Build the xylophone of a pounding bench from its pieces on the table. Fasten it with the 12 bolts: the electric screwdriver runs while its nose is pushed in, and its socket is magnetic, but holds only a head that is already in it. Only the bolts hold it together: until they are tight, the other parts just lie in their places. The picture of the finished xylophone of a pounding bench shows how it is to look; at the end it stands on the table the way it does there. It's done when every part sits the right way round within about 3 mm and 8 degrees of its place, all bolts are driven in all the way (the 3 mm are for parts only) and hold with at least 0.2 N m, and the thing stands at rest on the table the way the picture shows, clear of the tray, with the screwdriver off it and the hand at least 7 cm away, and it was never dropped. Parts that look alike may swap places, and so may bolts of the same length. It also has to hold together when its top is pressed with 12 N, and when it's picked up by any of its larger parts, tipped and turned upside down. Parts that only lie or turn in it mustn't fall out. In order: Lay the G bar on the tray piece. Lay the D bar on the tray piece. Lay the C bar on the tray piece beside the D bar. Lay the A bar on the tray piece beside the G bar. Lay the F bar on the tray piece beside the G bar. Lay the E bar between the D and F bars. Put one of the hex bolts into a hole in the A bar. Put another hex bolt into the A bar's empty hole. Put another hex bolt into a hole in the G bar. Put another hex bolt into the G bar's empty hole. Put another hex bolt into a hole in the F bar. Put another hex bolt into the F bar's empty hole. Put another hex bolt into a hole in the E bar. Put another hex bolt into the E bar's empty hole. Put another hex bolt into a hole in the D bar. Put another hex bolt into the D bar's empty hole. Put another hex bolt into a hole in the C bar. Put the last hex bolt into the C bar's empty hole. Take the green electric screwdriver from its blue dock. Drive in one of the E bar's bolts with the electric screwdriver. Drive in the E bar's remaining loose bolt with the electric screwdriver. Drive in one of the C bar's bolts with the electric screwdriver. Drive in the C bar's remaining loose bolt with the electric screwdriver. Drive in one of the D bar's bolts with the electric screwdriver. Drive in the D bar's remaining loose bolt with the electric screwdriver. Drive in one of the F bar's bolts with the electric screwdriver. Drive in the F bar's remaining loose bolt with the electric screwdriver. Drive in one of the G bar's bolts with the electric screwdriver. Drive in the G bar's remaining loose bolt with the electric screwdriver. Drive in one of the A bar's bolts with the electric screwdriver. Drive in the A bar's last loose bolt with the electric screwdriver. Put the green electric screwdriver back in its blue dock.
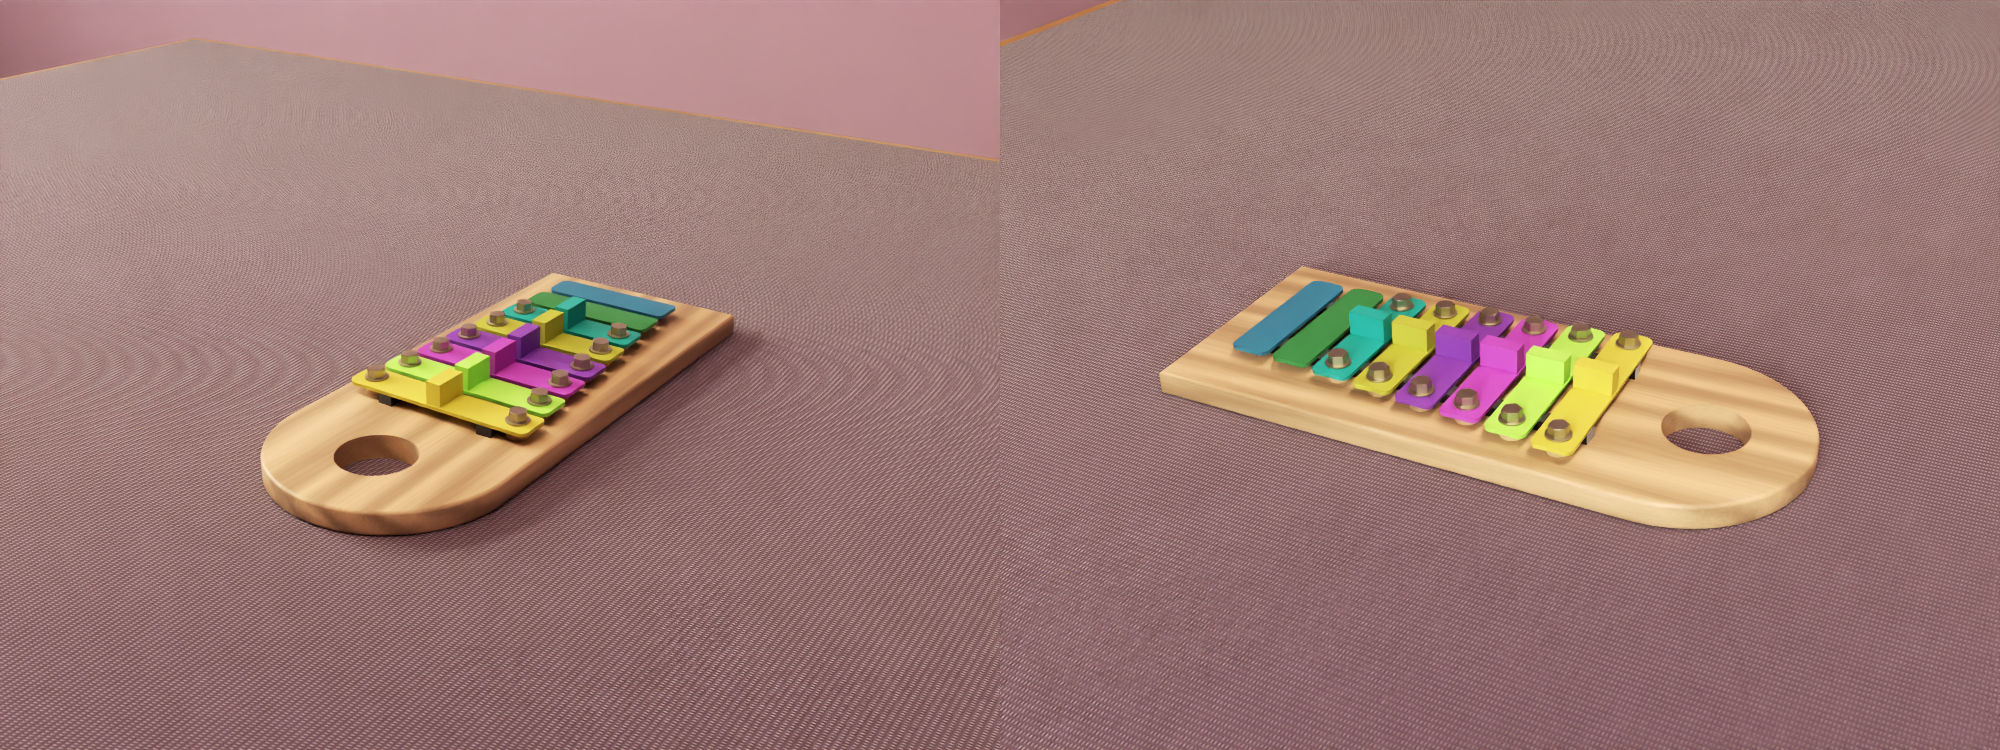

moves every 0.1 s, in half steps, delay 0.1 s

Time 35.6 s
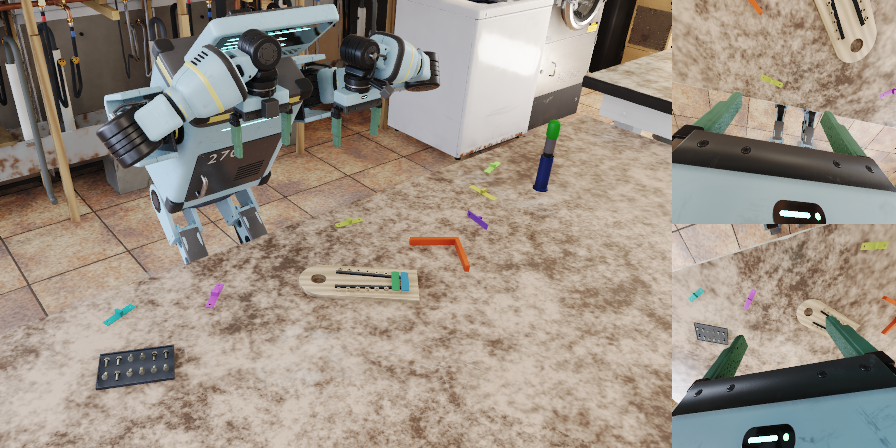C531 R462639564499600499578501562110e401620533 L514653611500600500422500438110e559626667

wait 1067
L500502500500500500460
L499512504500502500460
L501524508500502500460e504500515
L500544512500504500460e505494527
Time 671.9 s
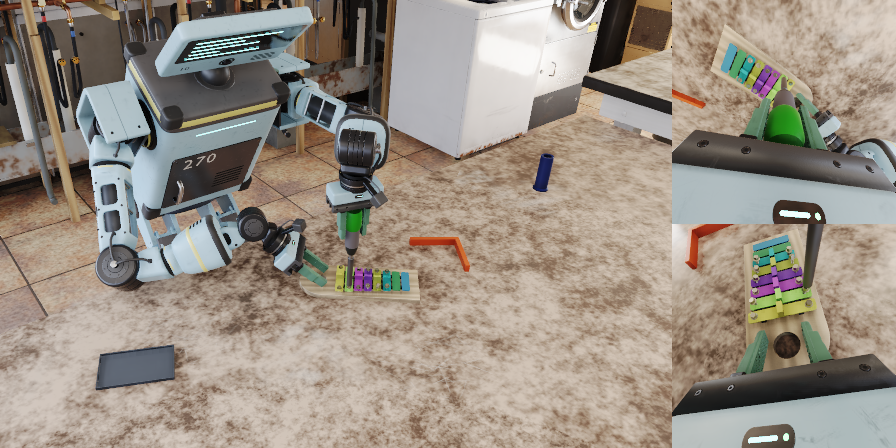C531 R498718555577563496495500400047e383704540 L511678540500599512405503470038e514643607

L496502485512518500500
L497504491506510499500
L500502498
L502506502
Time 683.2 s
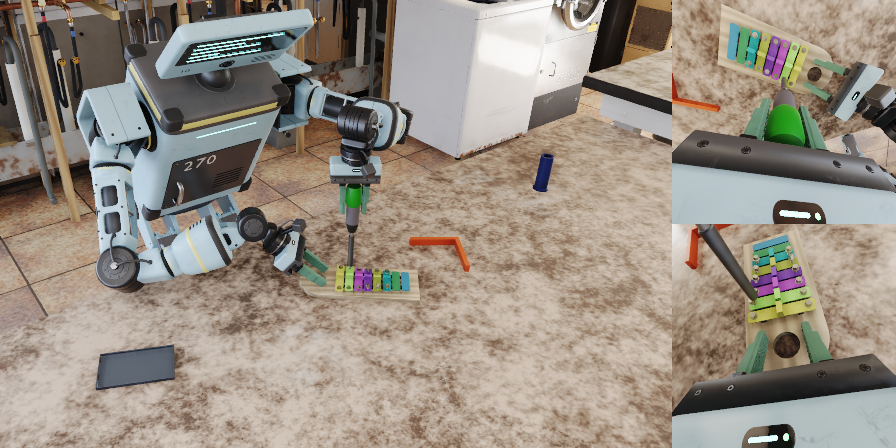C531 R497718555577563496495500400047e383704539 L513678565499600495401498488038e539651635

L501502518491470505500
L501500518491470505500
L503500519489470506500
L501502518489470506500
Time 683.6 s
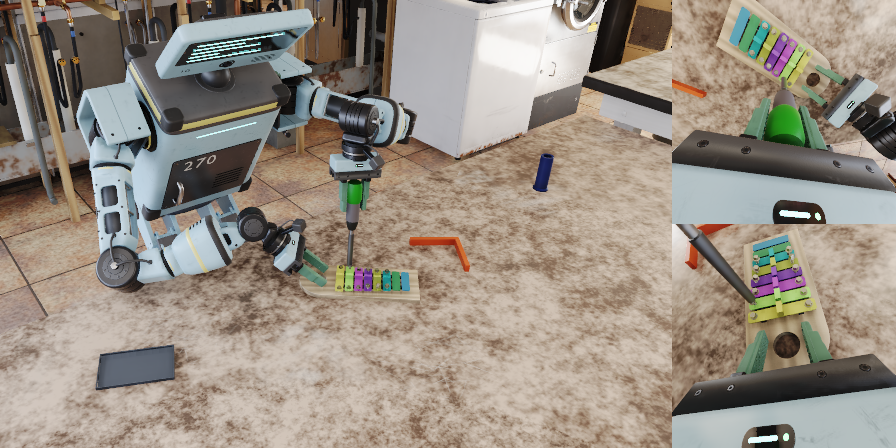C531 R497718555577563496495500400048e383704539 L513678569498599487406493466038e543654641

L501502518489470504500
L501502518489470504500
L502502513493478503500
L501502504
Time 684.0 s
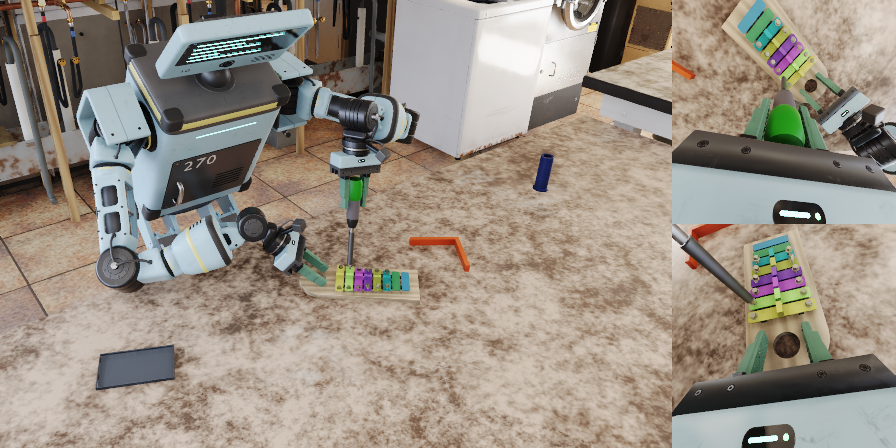C531 R497718555577563496495500400047e383704540 L513679573498598479415487448038e545657647

L500504498
L498506498
L500506500498510498500
L500506500499522496500
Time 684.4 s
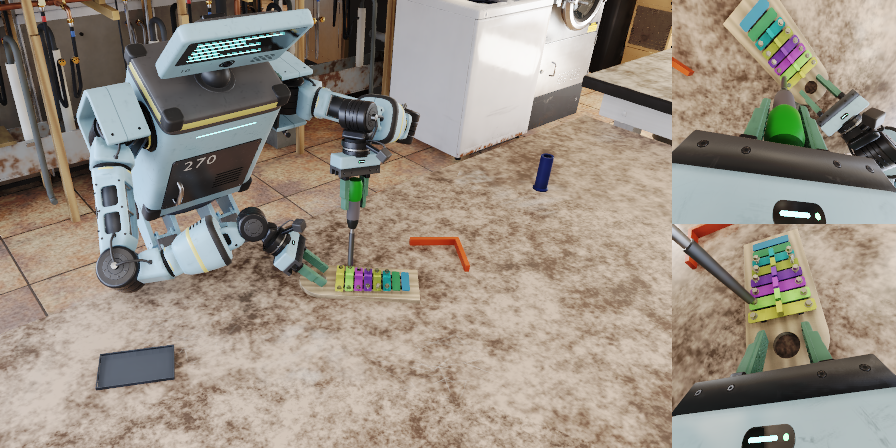C531 R497718555577563496495500400047e383704540 L513680573499598479414488450038e545657648

L500508498499530494500
L500508498501532494500
L500508498501524496500
hold
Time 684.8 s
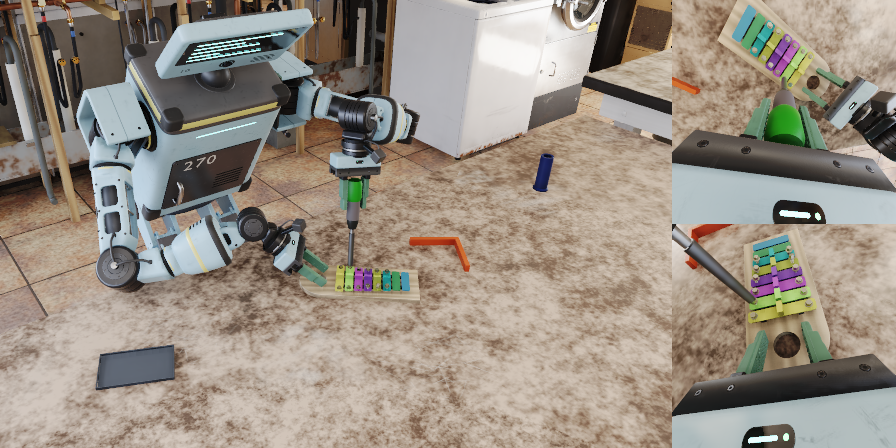C531 R497718555577563496495500400047e383704540 L513680573499598478405491469038e545657648

hold
hold
Le483550479
hold
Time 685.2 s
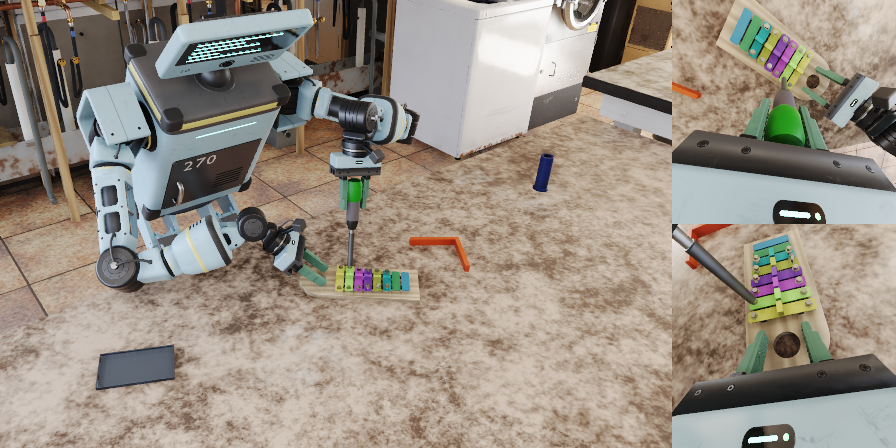C531 R497718555577563496495500400047e383705540 L513680573498597477405491470038e544661647

hold
hold
L500504500
L500500500e502490500
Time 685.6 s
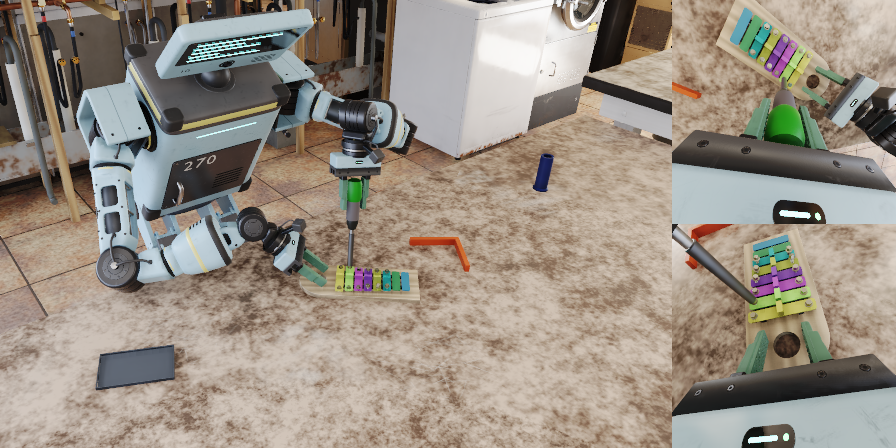C531 R497718555577563496495500400047e383705539 L513680573498597477405491470038e543664646

L500494500504500501500
L500486498506500501500e501474494
L502480490510500500500e497462481
L502484474517500497500e488452461
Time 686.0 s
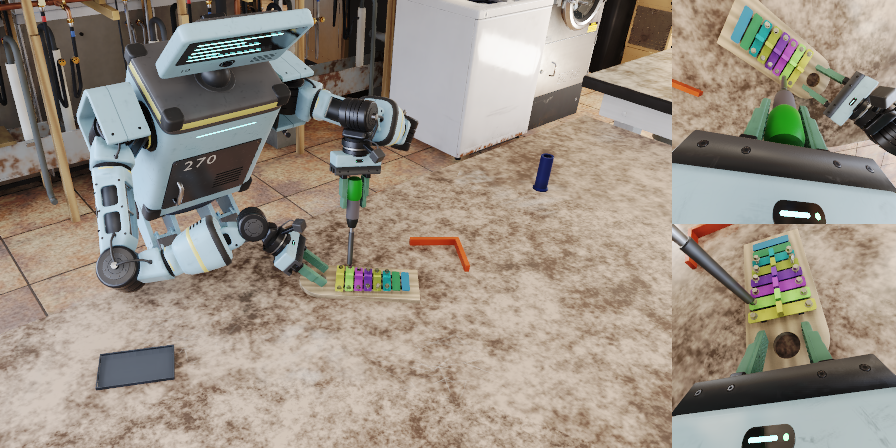C531 R497718555577563496495500400047e383704540 L513678572498598482405493469038e543658644

L503492462523500498500e479448446
L501494460525500498500e475446445
L502494468519500497500e477456455
L501494484511500498500
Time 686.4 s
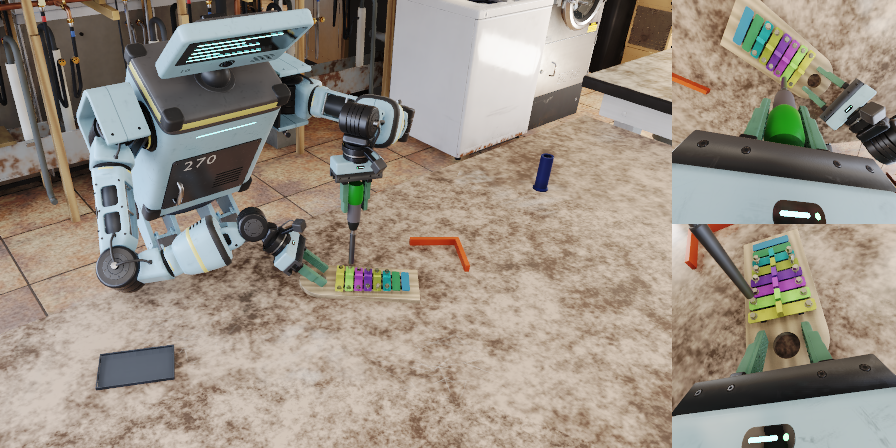C531 R497718555577563496495500400048e383705539 L513677564500600499405499469038e538648633

L501496496
hold
hold
hold
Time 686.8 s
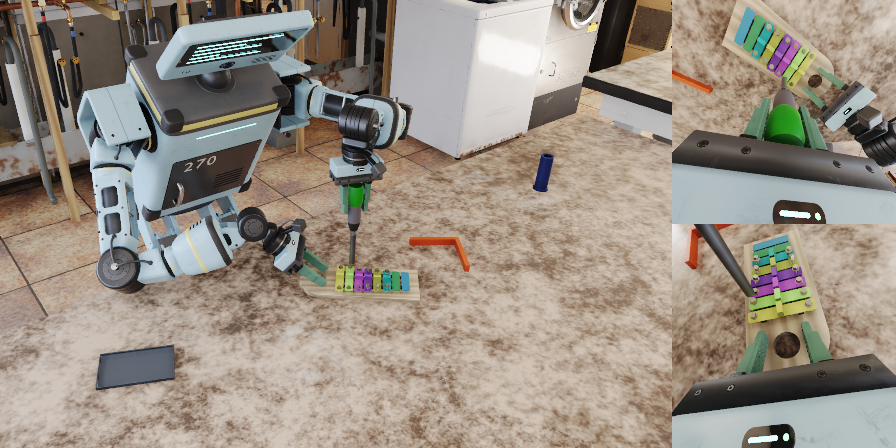C531 R497718555577563496495500400047e383705539 L513676564500600500405500468038e538647632

hold
hold
hold
hold
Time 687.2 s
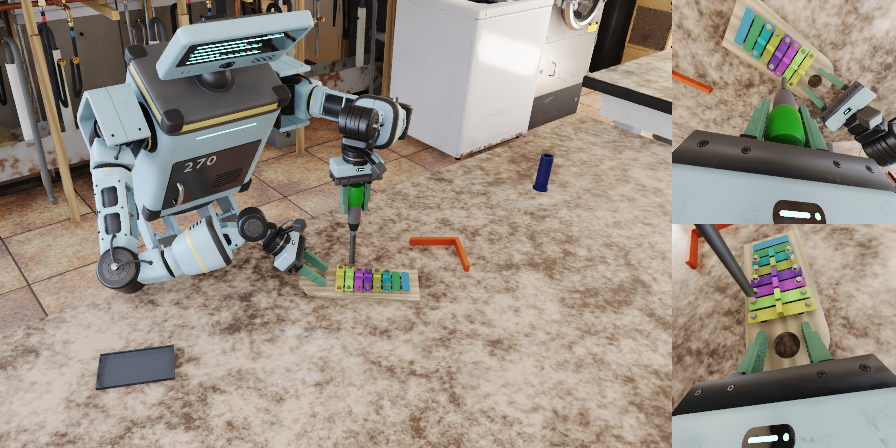C531 R497718555577563496495500400048e383705539 L513676564500600500405500468038e538647632

hold
hold
hold
hold
hold
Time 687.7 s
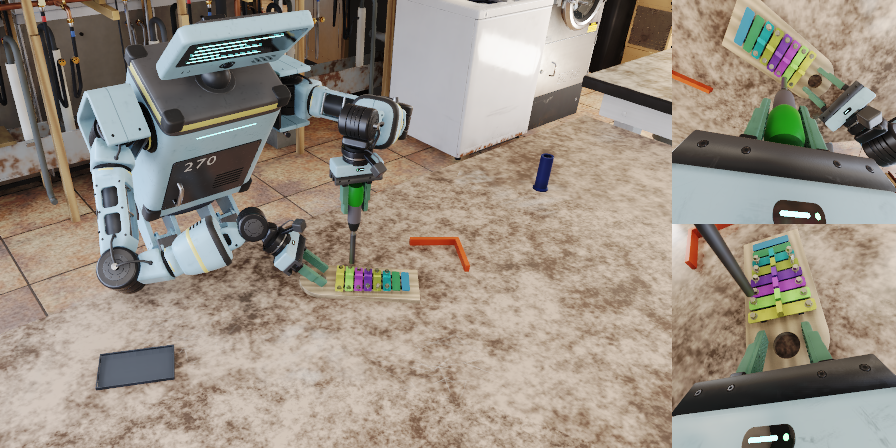C531 R497718555577563496495500400048e383705539 L513676564500600500405500468038e538647632

hold
hold
hold
hold
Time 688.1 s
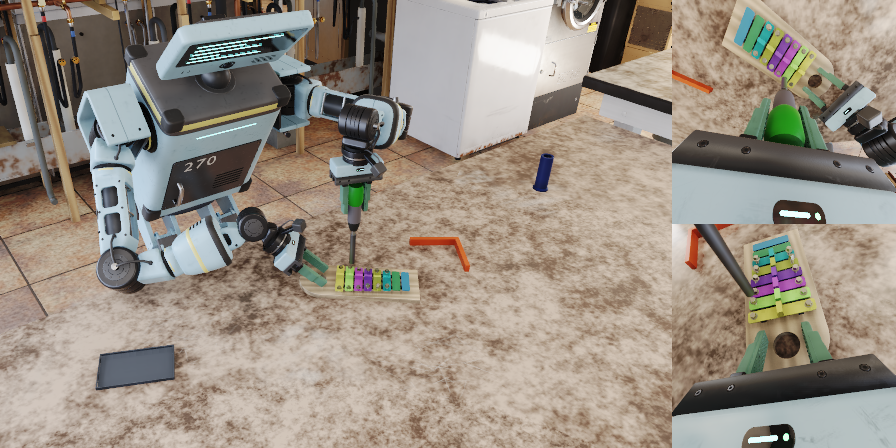C531 R497718555577563496495500400048e383705539 L513676564500600500405500468038e538647632

hold
hold
hold
hold
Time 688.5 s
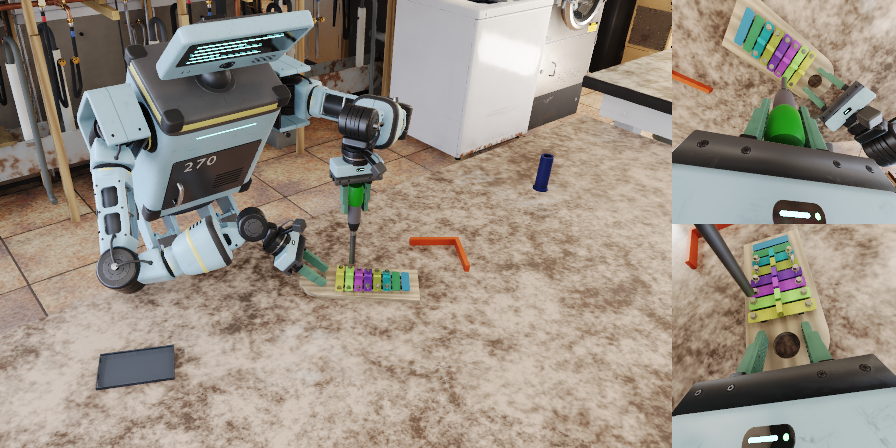C531 R497718555577563496495500400048e383705539 L513676564500600500405500468038e538647632

hold
hold
hold
hold
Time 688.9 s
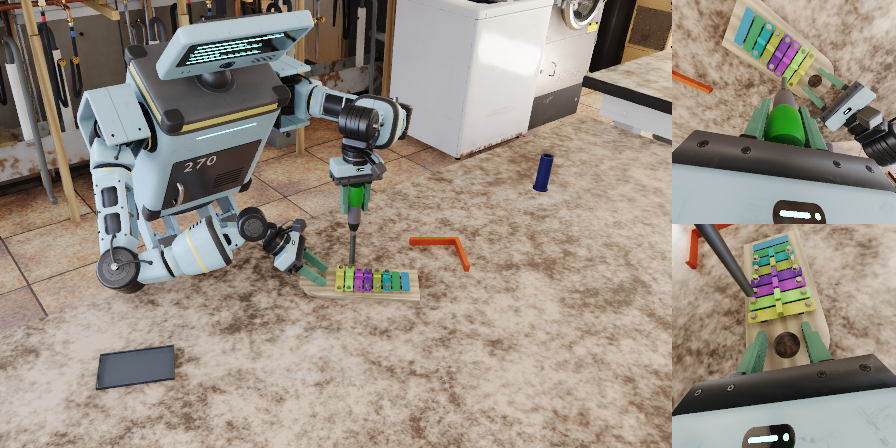C531 R497718555577563496495500400048e383705539 L513676564500600500405500468038e538647632

hold
hold
hold
hold
hold
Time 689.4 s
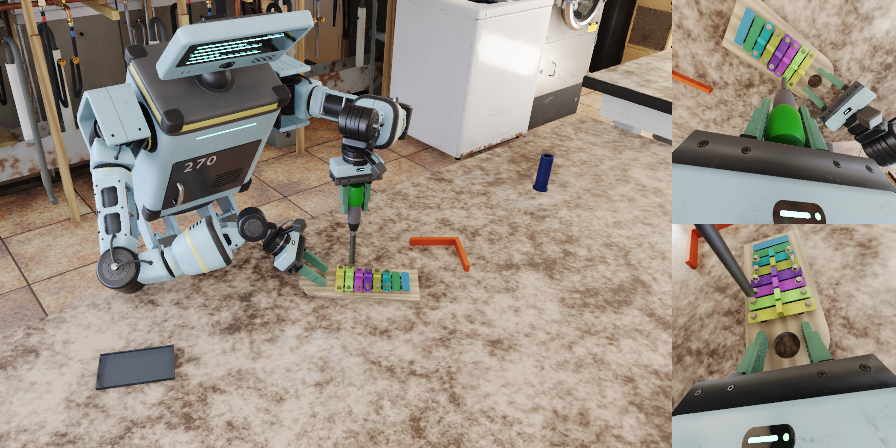C531 R497718555577563496495500400048e383705539 L513676564500600500405500468038e538647632

hold
hold
hold
hold
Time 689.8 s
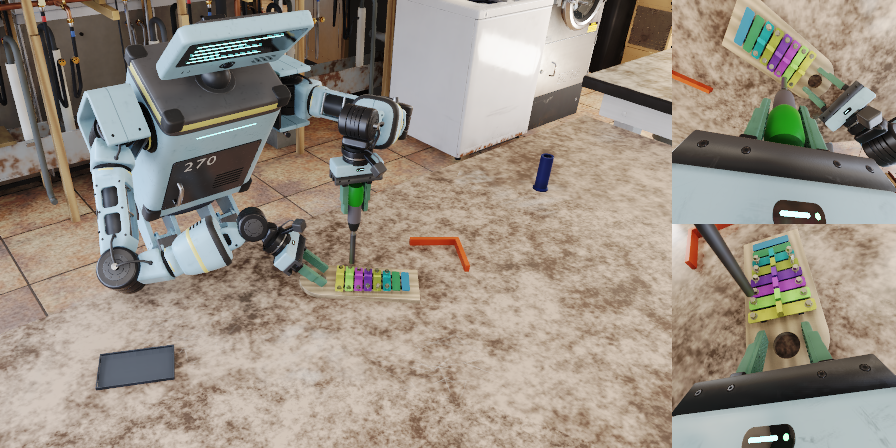C531 R497718555577563496495500400048e383705539 L513676564500600500405500468038e538647632

hold
hold
hold
hold
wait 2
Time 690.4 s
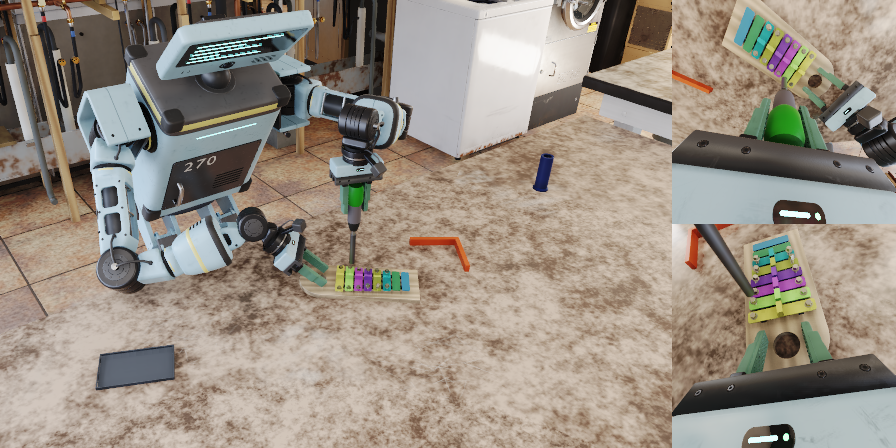C531 R497718555577563496495500400048e383705539 L513676564500600500405500468038e538647632

hold
hold
hold
hold
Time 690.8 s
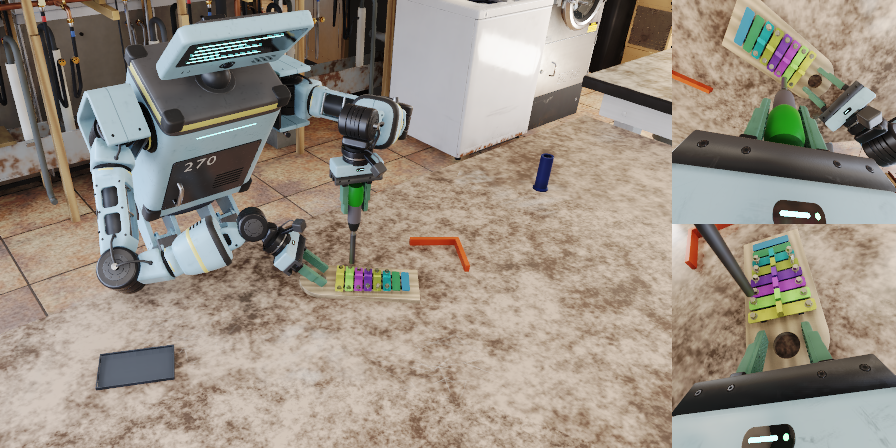C531 R497718555577563496495500400048e383705539 L513676564500600500405500468038e538647632

hold
hold
hold
hold
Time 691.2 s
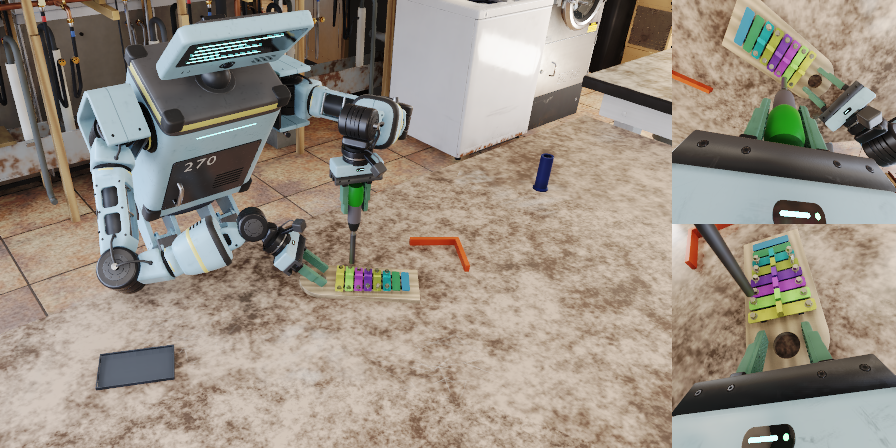C531 R497718555577563496495500400048e383705539 L513676564500600500405500468038e538647632

hold
hold
hold
hold
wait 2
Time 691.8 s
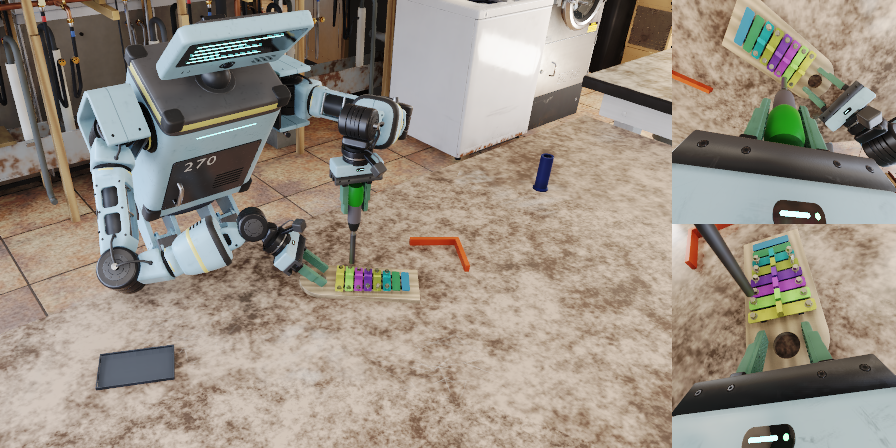C531 R497718555577563496495500400048e383705539 L513676564500600500405500468038e538647632

hold
hold
hold
hold
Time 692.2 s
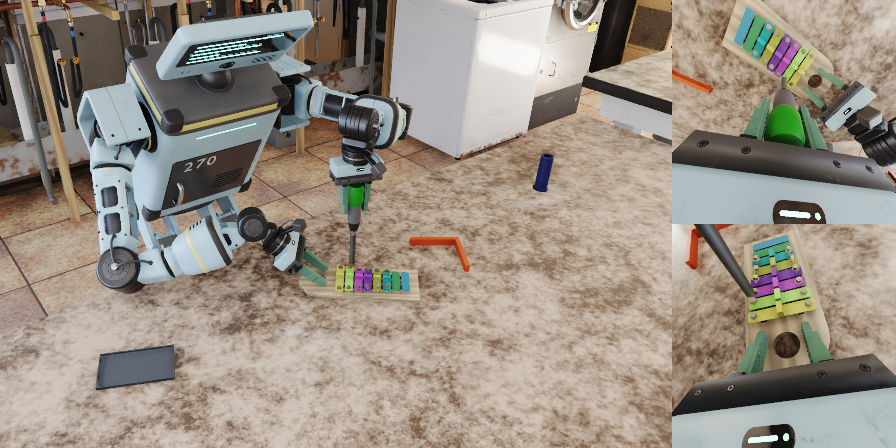C531 R497718555577563496495500400048e383705539 L513676564500600500405500468038e538647632

hold
hold
hold
hold
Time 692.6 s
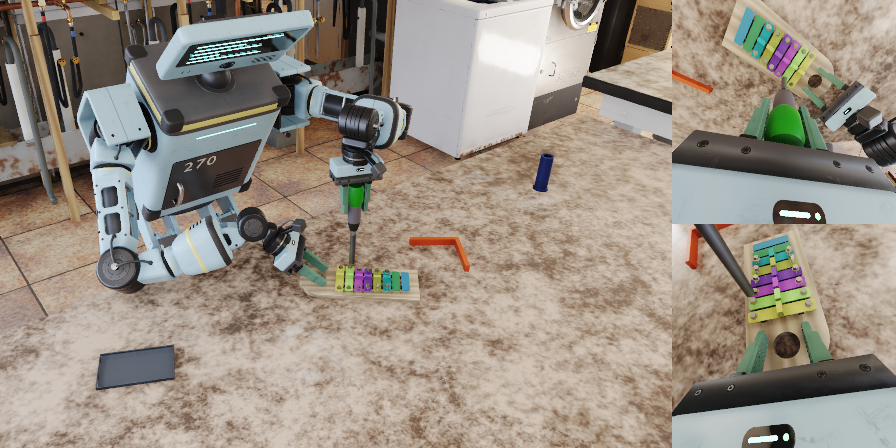C531 R497718555577563496495500400048e383705539 L513676564500600500405500468038e538647632

hold
hold
hold
hold
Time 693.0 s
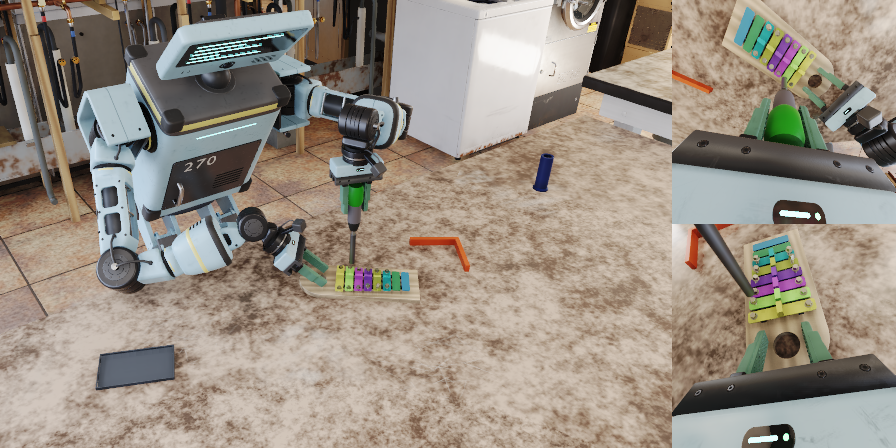C531 R497718555577563496495500400048e383705539 L513676564500600500405500468038e538647632

hold
hold
hold
hold
hold
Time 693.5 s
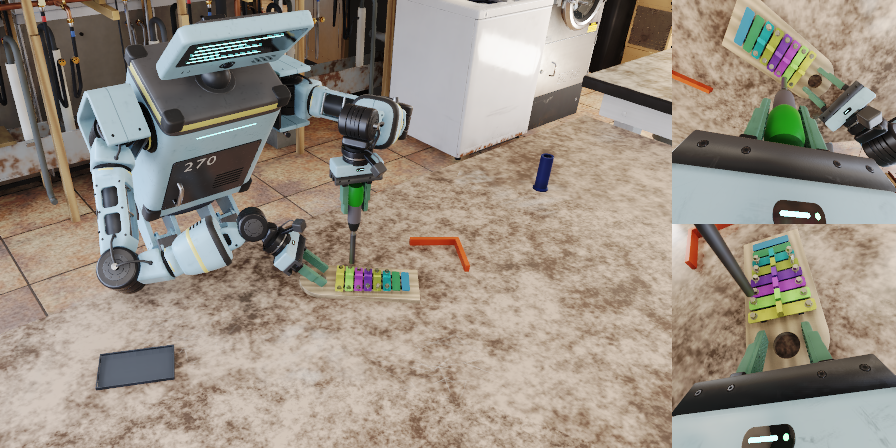C531 R497718555577563496495500400048e383705539 L513676564500600500405500468038e538647632

hold
hold
hold
hold
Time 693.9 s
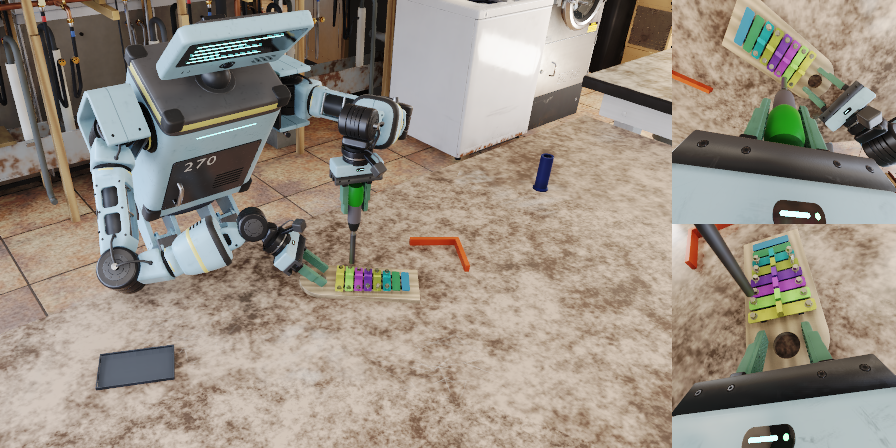C531 R497718555577563496495500400048e383705539 L513676564500600500405500468038e538647632

hold
hold
hold
hold
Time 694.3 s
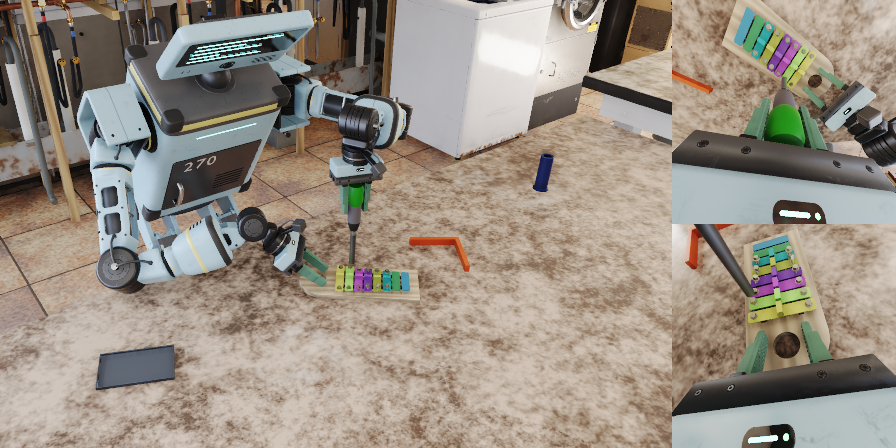C531 R497718555577563496495500400048e383705539 L513676564500600500405500468038e538647632

hold
hold
L500500500
L500506500500500502500
L500510500501500504500
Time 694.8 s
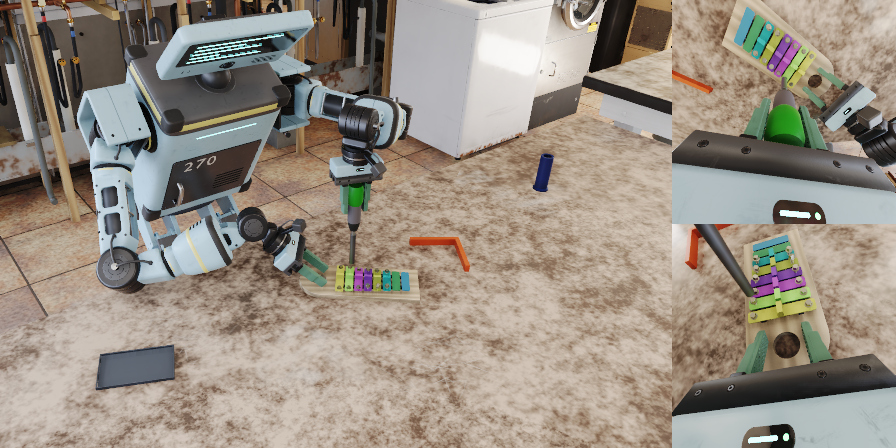C531 R497718555577563496495500400048e383705539 L513677564500600500405500468038e538648632

L500508500
L500506498
L500504500
L500504500500496500500
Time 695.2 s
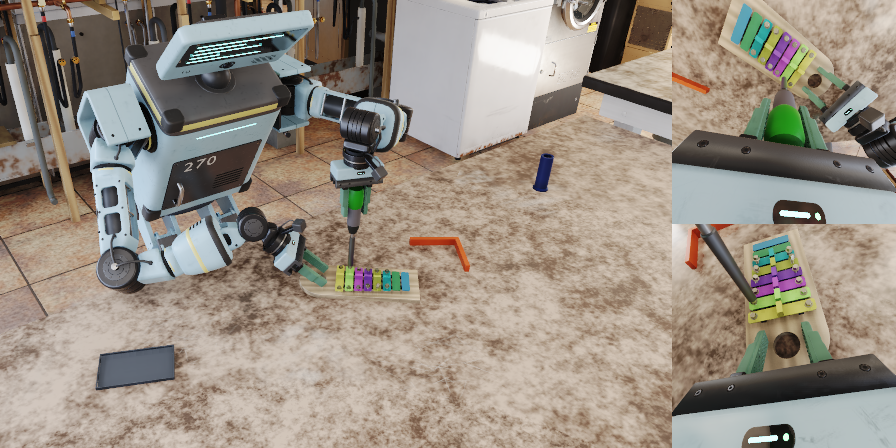C531 R497718555577563496495500400047e383705539 L513679564498600501405499468038e538649632

L500504500500480500500
L500504500500466500500
L500498500500462500500
L500498500500462500500
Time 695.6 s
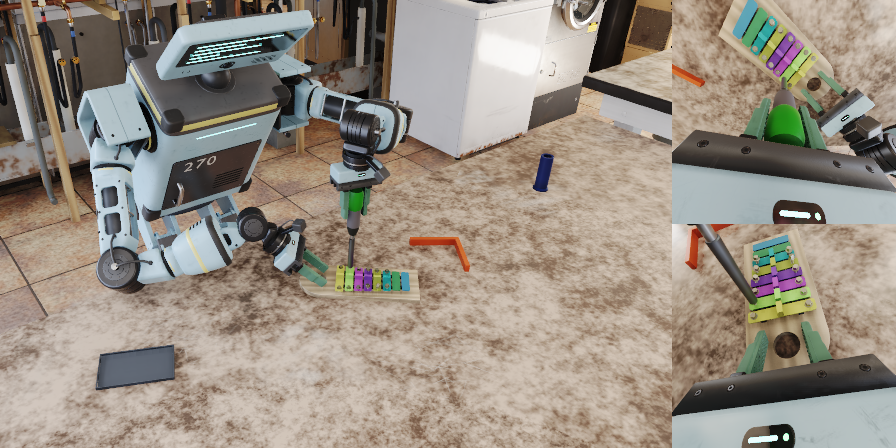C531 R497718555577563496495500400047e383705539 L513680564498600501412499453038e538650632

L500498498500462498500
L500498498500462498500
L500498498500460500500
L500500500500460500500
